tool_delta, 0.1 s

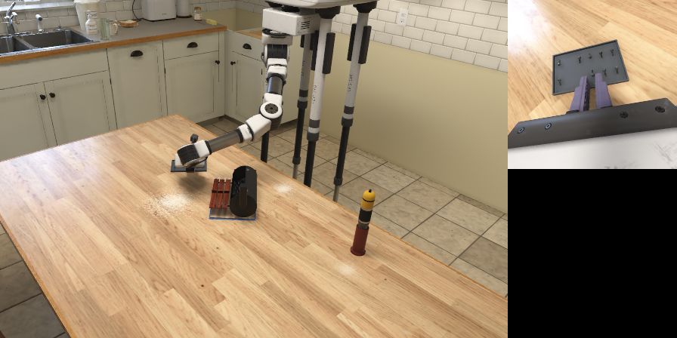R -224 853 1506, -8 62 78, 99 0 10, 11. Base. Camera 891, 2 50 87, 100 -4 0

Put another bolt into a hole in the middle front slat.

R501500506501500499500
